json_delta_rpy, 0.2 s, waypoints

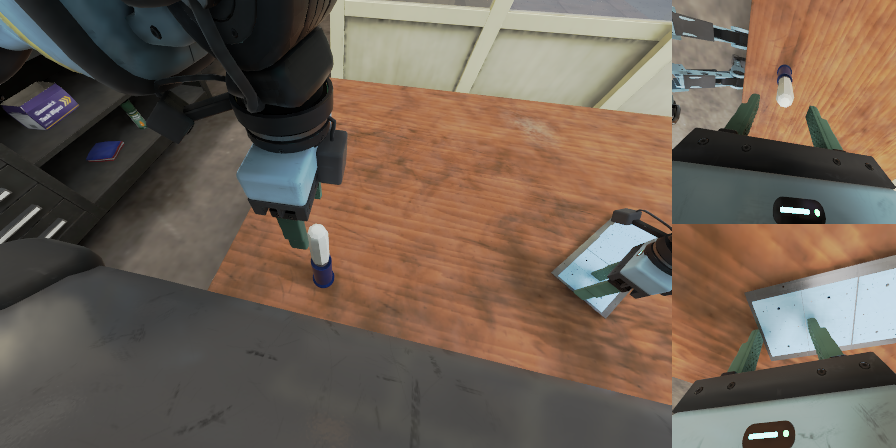R 453 -474 783, -2 3 -100, 71 -70 -3, 64. L 344 86 1013, 0 0 -100, 100 5 0, 66. Base. Camera 198 15 1244, 51 12 -85, 22 -97 0

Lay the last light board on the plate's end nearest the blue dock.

{"left": {"position": {"x": 0.0, "y": 0.0, "z": -4.0}, "rotation": {"roll": -0.1, "pitch": 0.1, "yaw": 0.2}}, "base": {"forward": 0.0, "left": 0.1, "turn_left": 0.0}}
